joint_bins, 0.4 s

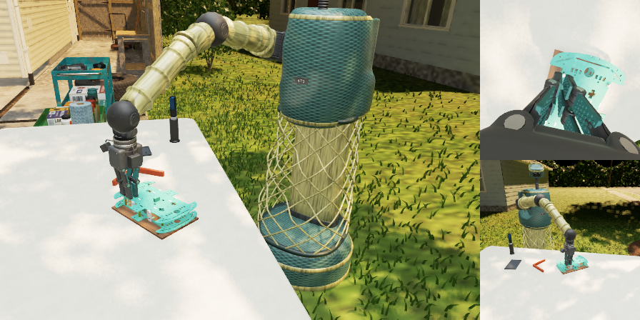R joints 104 -4 2 44 -4 -61 -78, 1016 -157 75, -1 -5 -100, -99 10 0, 6. Torso joints 627. Base. Camera 1633 642 599, -77 -50 -40, -56 83 3

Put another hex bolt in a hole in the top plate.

127 129 128 128 128 128 127 0 128 128 128 128
